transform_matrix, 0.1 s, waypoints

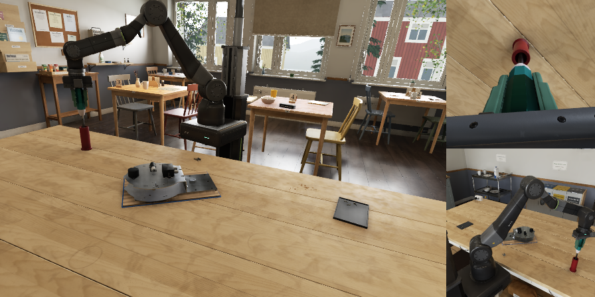R 557 -363 975, 0 0 -100, -88 47 0, 31. Base. Camera 1214 813 1227, -80 -50 -34, -55 84 5
matrix: -0.473 -0.881 -0.003 0.557 -0.881 0.473 0.002 -0.363 -0.001 0.003 -1.000 0.975; gripper: 0.031
base: 0.000 0.000 0.000

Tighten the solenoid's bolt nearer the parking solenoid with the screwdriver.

matrix: -0.482 -0.876 -0.005 0.557 -0.876 0.482 0.001 -0.363 0.002 0.005 -1.000 0.995; gripper: 0.021
